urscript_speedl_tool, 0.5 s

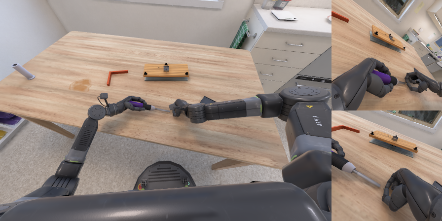R 48 561 342, -37 93 3, 3 -2 100, 0, tips 18 39 106, 19 52 108, 7 44 71, -10 40 63, -21 40 57. L -119 506 347, 94 33 -9, -3 -19 -98, 23, tips 15 -26 124, 23 -63 125, 7 -64 125, -10 -43 56, -22 -42 51. Base. Head -3 53. Camera 558, 0 85 53, 100 -1 0

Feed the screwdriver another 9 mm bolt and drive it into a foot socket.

speedl(in_tool([0.000, 0.000, 0.000, 0.00, 0.00, 0.00]), a=5) # right
rq_move(255) # right
set_thumb([-0.002, -0.001, -0.001]) # right
set_index([0.000, 0.000, 0.000]) # right
set_middle([0.000, 0.000, 0.000]) # right
set_ring([0.000, 0.000, 0.000]) # right
set_little([0.000, 0.000, 0.000]) # right
speedl(in_tool([0.000, 0.000, 0.000, 0.00, 0.00, 0.00]), a=5) # left
rq_move(235) # left
set_thumb([0.000, 0.000, 0.000]) # left
set_index([0.000, 0.000, 0.000]) # left
set_middle([0.000, 0.000, 0.000]) # left
set_ring([0.000, 0.000, 0.000]) # left
set_little([0.000, 0.000, 0.000]) # left
set_base([0.000, 0.000, 0.000])
set_head([0.00, 0.00])
